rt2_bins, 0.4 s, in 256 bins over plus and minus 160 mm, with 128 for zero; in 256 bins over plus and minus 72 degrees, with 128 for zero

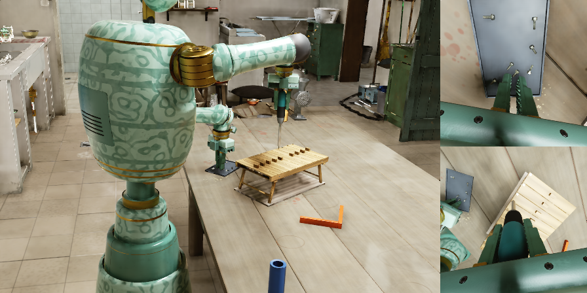R 543 -143 1046, 0 0 -100, 71 -71 0, 31. L 399 33 785, 0 0 -100, -2 -100 0, 10. Base. Camera -816 -1275 1507, 64 69 -34, 74 -67 2

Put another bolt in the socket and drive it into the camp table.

0 127 128 125 128 128 128 255 128 128 128 128 128 128 232 128 128 128
